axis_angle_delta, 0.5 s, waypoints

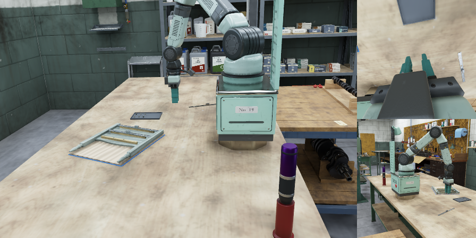R 303 -283 853, 0 1 -100, 3 -100 -1, 29. Camera 81 1213 1284, 13 -93 -33, -99 -12 -5

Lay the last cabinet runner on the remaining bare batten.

position: -11.4 -15.8 -2.1; rotation: -0.03 0.03 1.00 12.2; gripper: 3.0
